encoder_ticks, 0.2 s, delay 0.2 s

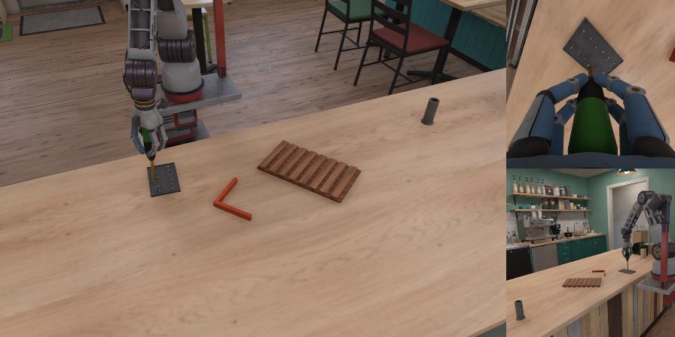R joints 25 19 121 -6 36 -58, 719 -210 148, 3 -9 -100, 78 62 -3, 7, tips 20 -10 145, 18 13 146, -18 12 145, -18 -12 146. Torso joints 355. Base. Camera 1757 -284 928, -70 28 -66, 38 93 0
2328,2270,3420,1975,2463,1389,7,20,-10,145,18,13,146,-18,12,145,-18,-12,146,355,0,0,2048

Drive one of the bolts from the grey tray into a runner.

2360,2278,3407,2042,2475,1366,0,19,3,139,18,-10,135,-18,-6,136,-18,10,135,355,0,0,2048
